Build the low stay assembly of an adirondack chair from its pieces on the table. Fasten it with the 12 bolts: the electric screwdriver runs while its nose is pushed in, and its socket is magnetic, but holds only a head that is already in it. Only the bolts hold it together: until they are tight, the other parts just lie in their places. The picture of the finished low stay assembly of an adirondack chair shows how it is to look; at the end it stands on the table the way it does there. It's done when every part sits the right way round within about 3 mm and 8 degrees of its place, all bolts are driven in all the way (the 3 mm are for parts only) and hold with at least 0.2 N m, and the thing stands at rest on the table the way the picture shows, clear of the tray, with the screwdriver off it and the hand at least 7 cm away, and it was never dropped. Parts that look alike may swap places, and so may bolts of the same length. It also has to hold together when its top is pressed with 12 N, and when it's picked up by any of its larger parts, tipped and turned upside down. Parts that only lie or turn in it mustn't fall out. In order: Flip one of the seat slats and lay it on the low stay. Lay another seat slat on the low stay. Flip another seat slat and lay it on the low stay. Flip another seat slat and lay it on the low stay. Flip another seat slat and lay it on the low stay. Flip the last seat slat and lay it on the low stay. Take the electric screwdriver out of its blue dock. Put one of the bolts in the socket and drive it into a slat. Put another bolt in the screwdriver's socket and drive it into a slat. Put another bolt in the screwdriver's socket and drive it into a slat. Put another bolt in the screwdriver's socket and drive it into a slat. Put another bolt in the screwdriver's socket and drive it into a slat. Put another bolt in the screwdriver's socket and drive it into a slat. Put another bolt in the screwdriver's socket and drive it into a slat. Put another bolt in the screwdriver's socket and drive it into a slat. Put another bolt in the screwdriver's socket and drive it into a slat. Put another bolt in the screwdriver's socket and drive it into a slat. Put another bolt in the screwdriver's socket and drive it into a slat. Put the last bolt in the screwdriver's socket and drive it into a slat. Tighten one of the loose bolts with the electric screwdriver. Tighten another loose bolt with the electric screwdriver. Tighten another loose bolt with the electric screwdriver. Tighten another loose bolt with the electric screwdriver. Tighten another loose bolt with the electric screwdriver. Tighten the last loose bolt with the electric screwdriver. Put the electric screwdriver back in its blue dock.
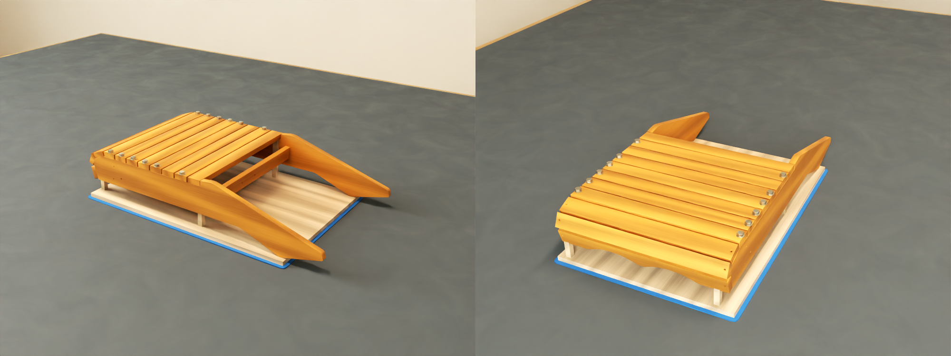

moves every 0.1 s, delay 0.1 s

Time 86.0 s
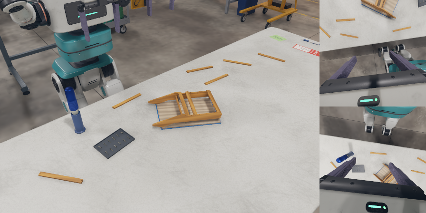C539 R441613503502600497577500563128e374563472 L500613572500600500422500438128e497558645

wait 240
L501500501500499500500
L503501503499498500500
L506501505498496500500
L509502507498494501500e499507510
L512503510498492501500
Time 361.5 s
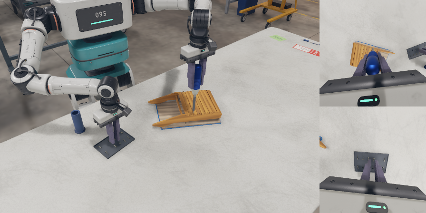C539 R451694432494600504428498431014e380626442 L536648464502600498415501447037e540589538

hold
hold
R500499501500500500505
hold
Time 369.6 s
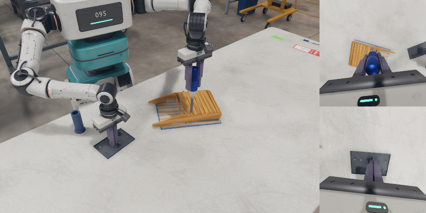C539 R449701432494600504428499430002e378629443 L534651465503600498415502447037e541590540

L500498501
hold
L501498502
hold
L500499499
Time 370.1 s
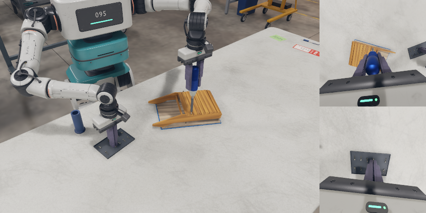C539 R449701432494600504428499430002e378629443 L534651466503600498415502447037e542590540

L499499498
L499500498
hold
hold
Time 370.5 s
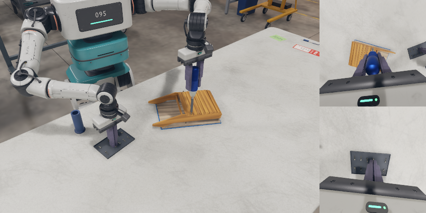C539 R449701432494600504428499430002e378629443 L534651465503600499415502447037e541590540

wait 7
L500500500
L501501500
L501502500
L501502500
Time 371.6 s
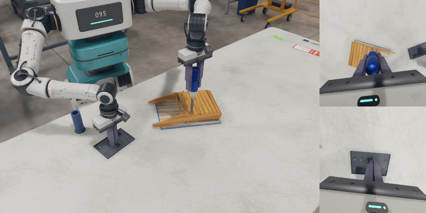C539 R449701432494600504428499430002e378629443 L534652465503600499415502447037e541591540

L500502500
L499502500
hold
hold
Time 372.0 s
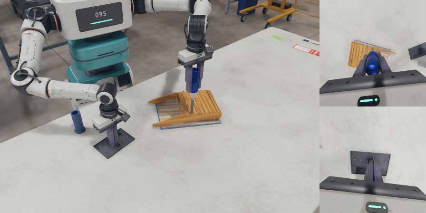C539 R449701432494600504428499430002e378629443 L534653465503600498415502447037e542591540

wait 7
L499498500
L498498500
hold
hold
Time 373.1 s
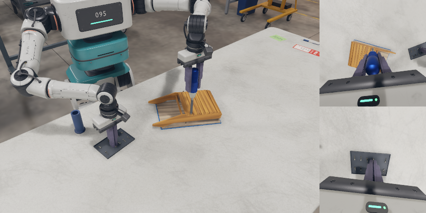C539 R449701432494600504428499430002e378629443 L533653465503600499415502447037e541591540

hold
L501498500
hold
L501499499
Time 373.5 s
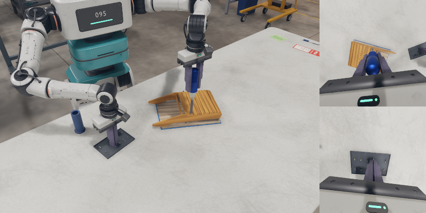C539 R449701432494600504428499430002e378629443 L534653465503600499415502447037e542591540

hold
hold
hold
hold
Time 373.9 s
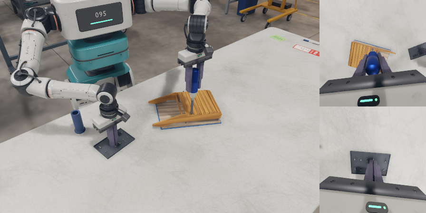C539 R449701432494600504428499430002e378629443 L534653465503600499415502447037e541591539

L500498500
hold
hold
hold
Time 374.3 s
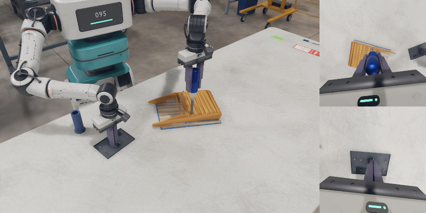C539 R449701432494600504428499430002e378629443 L534653465503600499415502447037e541591539

L500498501
hold
L500498501
L500499501
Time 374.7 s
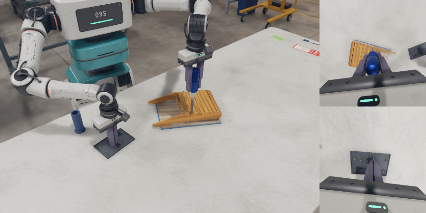C539 R449701432494600504428499430002e378629443 L534653466503600498415502447037e542591540

hold
L500500499
hold
L500500499
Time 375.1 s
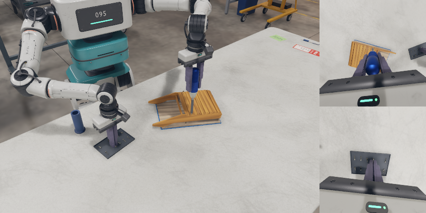C539 R449701432494600504428499430002e378629443 L534653466503600498415502447037e542591540

L500499499
hold
hold
hold
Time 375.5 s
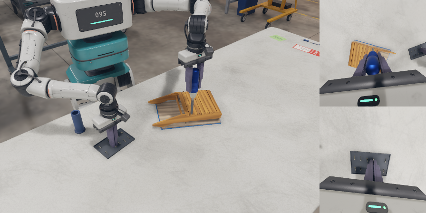C539 R449701432494600504428499430002e378629443 L534653465503600499415502447037e541591539

hold
hold
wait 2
L500499500
L500500500
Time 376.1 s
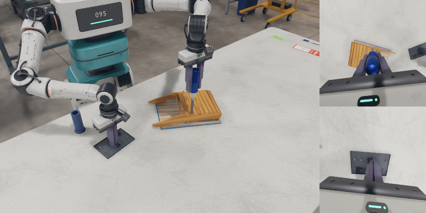C539 R449701432494600504428499430002e378629443 L534653465503600499415502447037e541591540

hold
hold
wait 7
L500498500
L500496500
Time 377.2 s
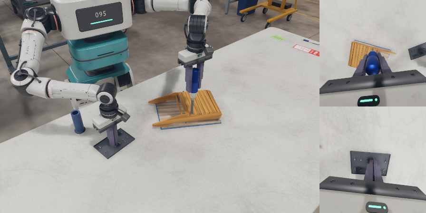C539 R449701432494600504428499430002e378629443 L534653465503600499415502447037e541591540

hold
hold
L500500500
L500502500
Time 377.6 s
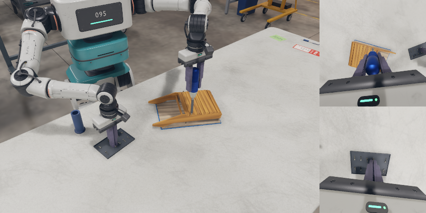C539 R449701432494600504428499430002e378629443 L534653465503600498415502447037e541591540

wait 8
L499499500
hold
L498498501
L498498501
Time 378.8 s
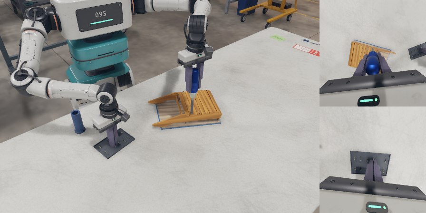C539 R449701432494600504428499430002e378629443 L534653465503600499415502447037e542591540

hold
L500499500
L501500499
hold
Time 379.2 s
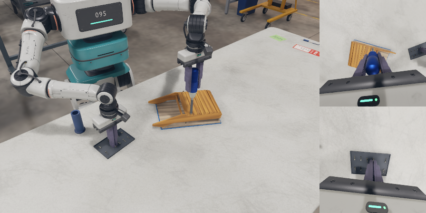C539 R449701432494600504428499430002e378629443 L534653466503600498415502447037e542591540

hold
hold
L501500500
hold
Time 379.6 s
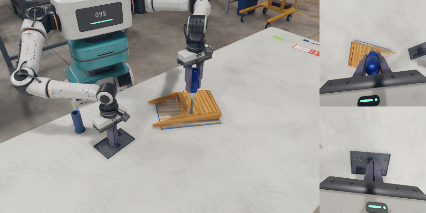C539 R449701432494600504428499430002e378629443 L534653465503600498415502447037e542591540

hold
hold
hold
hold
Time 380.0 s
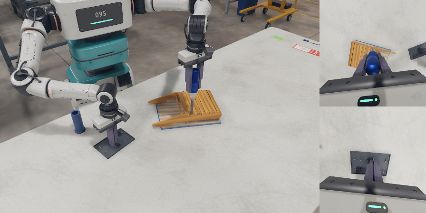C539 R449701432494600504428499430002e378629443 L534653465503600498415502447037e542591540

hold
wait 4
L500500499
hold
hold
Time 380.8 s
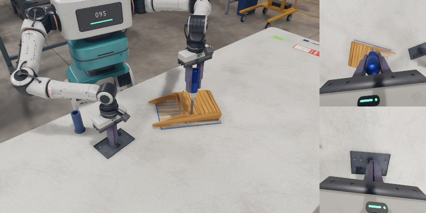C539 R449701432494600504428499430002e378629443 L534653465503600499415502447037e541591539

hold
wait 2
R500498501500499500500
R500489503501498499500 L501502500
R504480506502494497500 L501504500
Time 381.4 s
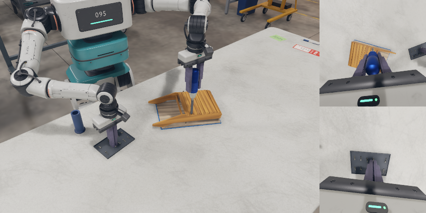C539 R449701432494600504429499430002e378629443 L534653465503600499415502447037e541591539

R511479513503485492500 L500505500500500500500
R516483520505476488500 L500505500
R518485524505472485500
R520485525504471483500
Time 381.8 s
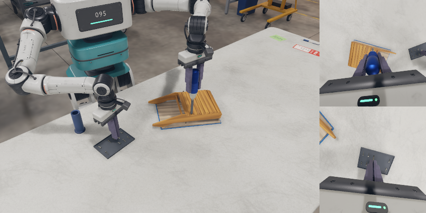C539 R453693438504600508446509416002e375627442 L534654465503600499415502447037e541592539

R520485526502471482500
R519484526500472482500
R518483527499473481500
R519481527498474480500
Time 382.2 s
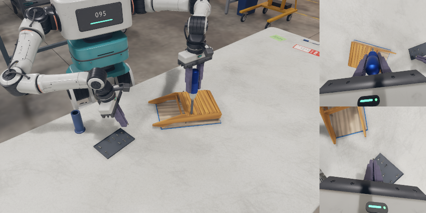C539 R462687449524596517491520402002e369628442 L534654465503600499415502447037e541592539

R519482526497475480500
R518483524496476481500
R515485519495480483500
R512488515496485485500
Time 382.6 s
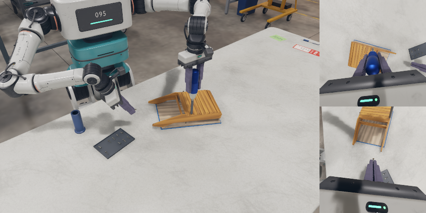C539 R472678461545585527538509408002e364632444 L534654465503600499415502447037e541592539

R508492510497489489500
R504495506498493494500
R502498503499497497500
hold
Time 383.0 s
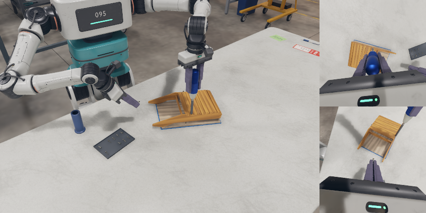C539 R475674465552580530551499414002e363633445 L534654465503600499415502447037e541592539

L500501500
L499500501
L500500500
L500500500
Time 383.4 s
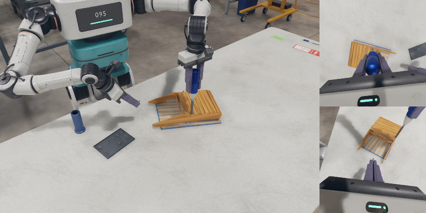C539 R475674465553579530551499414002e363633445 L534654465503600499415502447037e542592540

hold
hold
hold
hold
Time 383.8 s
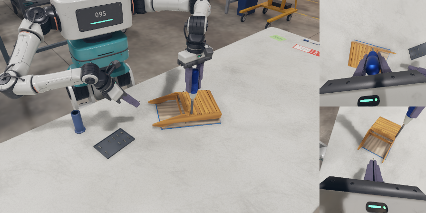C539 R475674465553579530551499414002e363633445 L534654465503600499415502447037e541592539

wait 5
L500501500
L500503500
L500505500
L500505499
L500504500
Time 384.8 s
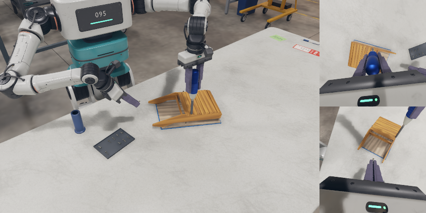C539 R475674465553579530551499414002e363633445 L534655465503600499415502447037e542592539

hold
R500500500
hold
L500504500
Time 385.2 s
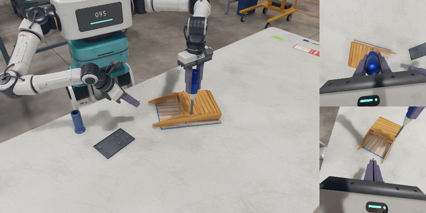C539 R475674466553579530551499414002e363633445 L534655465503600499415502447037e541592539

hold
L500504500
hold
L500504500
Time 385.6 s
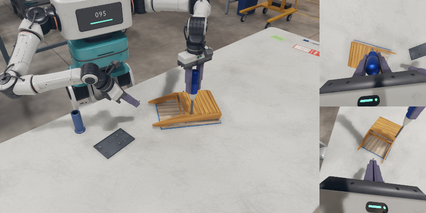C539 R475674466553579530551499414002e363633445 L534655465503600499415502447037e542592539

L500504501
hold
hold
L500504500
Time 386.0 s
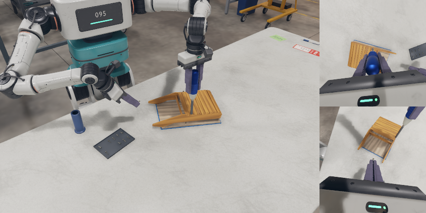C539 R475674466553579530551499414002e363633445 L534655465503600498415502447037e542592540

hold
L500504500
hold
L500504500
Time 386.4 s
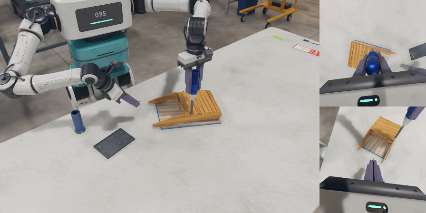C539 R475674466553579530551499414002e363633445 L534655465503600499415502447037e542592540

hold
L500504500
hold
hold
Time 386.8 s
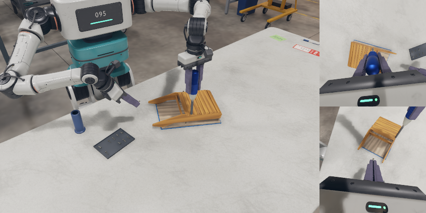C539 R475674466553579530551499414002e363633445 L534655465503600499415502447037e542592539

hold
hold
hold
hold
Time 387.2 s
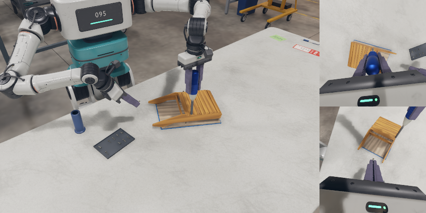C539 R475674466553579530551499414002e363633445 L534655465503600499416502446037e542592539

hold
L500501500500500500500
L501499500500498500500
L501498499500496500500
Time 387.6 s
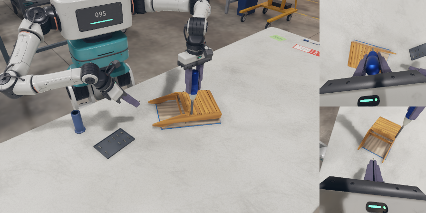C539 R475674466553579530551499414002e363633445 L534655465503600499416502446037e542592539

L501498499500496500500
L500497500500497500500
L500495500
L499493500
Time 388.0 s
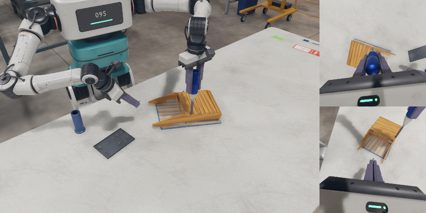C539 R475674465553579530551499414002e363633445 L534655465503600499419502442037e541592539

L499491500
L499494500
hold
hold
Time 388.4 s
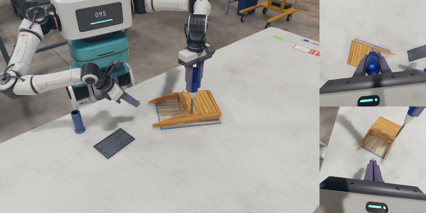C539 R475674465553579530551499414002e363633445 L534653465503600499419502442037e541591539

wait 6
L498496501499501500500
L495488503498502502500
L486483506496504506500
L472487510492509512500e512501524
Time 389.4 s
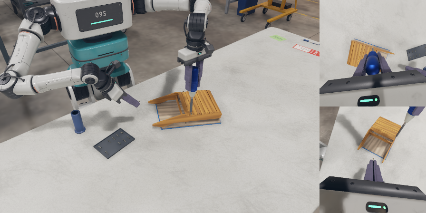C539 R475674465553579530551499414002e363633445 L532650466501600497417499444037e543590542

L461492513488513517500
L456493515486515519500
L455492514485515518500
L457492514485513517500
